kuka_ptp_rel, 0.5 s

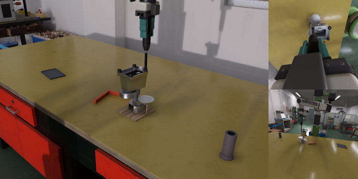R joints -28 84 85 115 -87 -96 -2, 669 -188 1112, 0 -1 -100, -99 -10 0, 33. Torso joints 531. Base. Camera -114 -842 1346, 67 61 -43, 68 -73 2

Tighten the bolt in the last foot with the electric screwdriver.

PTP_REL {A1 0.05, A2 -0.09, A3 0.10, A4 -0.09, A5 0.13, A6 0.06, A7 0.04}
GRIP(0.2)
